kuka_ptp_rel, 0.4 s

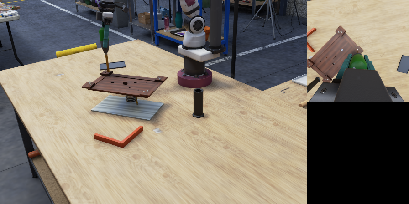R joints 15 14 97 -17 66 -19, 412 -104 259, 20 -4 -98, -24 -97 -1, 37. Camera 957 1205 667, -45 -77 -45, -84 53 -6

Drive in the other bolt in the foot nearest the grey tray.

PTP_REL {A1 -0.17, A2 -0.12, A3 0.15, A4 -0.03, A5 -0.04, A6 0.21}
GRIP(27.4)
